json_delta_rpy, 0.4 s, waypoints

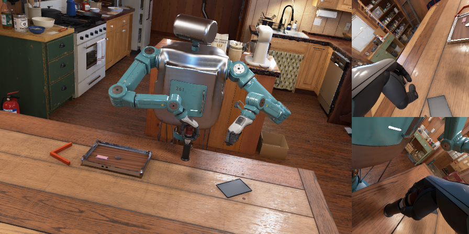R 285 49 129, 3 -2 -100, -24 97 -3, 25, tips 16 26 124, 24 66 125, 6 66 124. L 475 251 242, 0 0 -100, -86 51 0, 2, tips 18 -35 107, 18 -60 108, 7 -43 74. Base. Camera 1663 115 911, -89 -9 -44, -16 98 12

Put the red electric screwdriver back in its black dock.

{"right": {"position": {"x": 0.1, "y": -0.1, "z": -2.3}, "rotation": {"roll": -0.1, "pitch": 0.0, "yaw": -0.1}, "grip": 0.11, "thumb": {"thumb_x": 2.9, "thumb_y": 33.0, "thumb_z": -13.0}, "index": {"index_x": -3.0, "index_y": -14.0, "index_z": -4.0}, "middle": {"middle_x": -0.4, "middle_y": -13.5, "middle_z": -5.6}}, "left": {"position": {"x": -0.4, "y": 0.0, "z": 0.1}, "thumb": {"thumb_x": -0.3, "thumb_y": -0.5, "thumb_z": -0.1}, "index": {"index_x": 0.1, "index_y": 0.1, "index_z": -0.1}, "middle": {"middle_x": 0.0, "middle_y": 0.0, "middle_z": 0.2}}}
